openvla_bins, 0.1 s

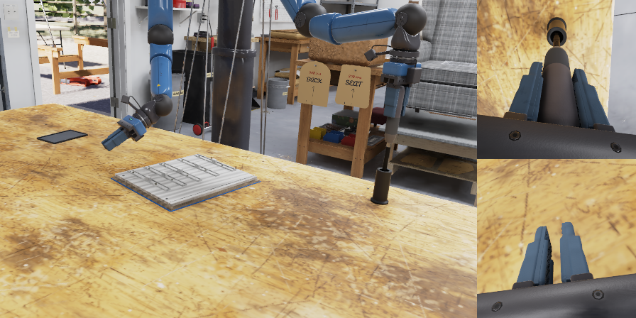R -420 -46 1455, -72 61 -33, -59 -28 76, 14. L 398 -122 1152, -5 95 32, 79 -15 59, 31. Base. Camera 1244, 5 -95 -32

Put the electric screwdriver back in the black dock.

128 128 128 128 128 128 39 128 138 132 128 128 128 0 128 128 128
